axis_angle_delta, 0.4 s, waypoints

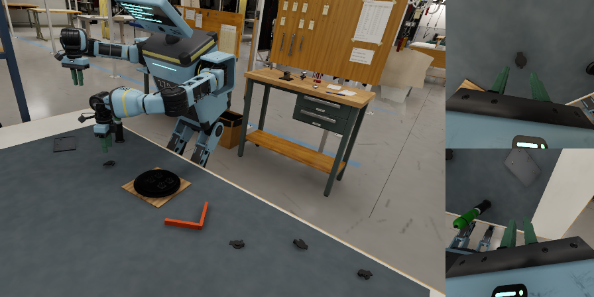R 448 -292 1046, 0 1 -100, 49 -87 -1, 16. L 527 43 854, -1 0 -100, -79 -62 1, 44. Base. Camera 1107 1060 1466, -73 -50 -47, -61 79 10

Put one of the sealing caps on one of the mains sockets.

left position: 0.4 -0.9 -8.0; rotation: 0.88 -0.40 -0.27 0.1
